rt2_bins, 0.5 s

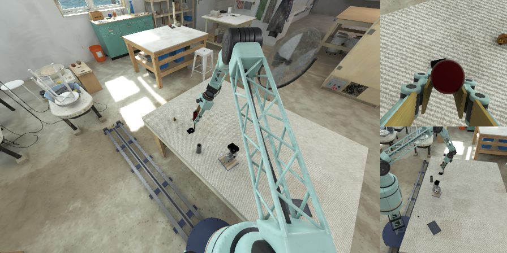R 856 350 146, -18 35 -92, 89 45 -1, 34. Base. Head 12 50. Camera 55 226 1014, 63 13 -77, 21 -98 0

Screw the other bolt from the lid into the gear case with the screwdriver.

0 124 128 128 128 128 128 226 128 128 128 128 128
